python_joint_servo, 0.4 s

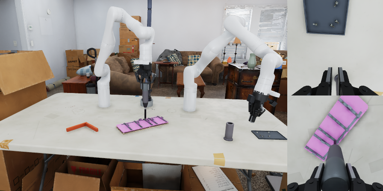R joints 60 24 12 88 -5 68 -62, 345 33 244, 0 0 -100, -26 -97 0, 37. L joints -48 41 -9 85 -5 59 -55, 464 629 115, 5 -19 -98, 99 14 2, 10. Camera 1583 190 542, -95 -13 -28, -13 99 0
right.servo_j([1.049, 0.420, 0.215, 1.542, -0.092, 1.194, -1.083])
right.gripper.move(0.037)
left.servo_j([-0.842, 0.722, -0.164, 1.491, -0.081, 1.024, -0.953])
left.gripper.move(0.010)

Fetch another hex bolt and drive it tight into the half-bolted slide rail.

right.servo_j([1.049, 0.419, 0.215, 1.539, -0.091, 1.198, -1.083])
right.gripper.move(0.000)
left.servo_j([-0.900, 0.797, -0.201, 1.434, 0.121, 0.949, -0.623])
left.gripper.move(0.009)
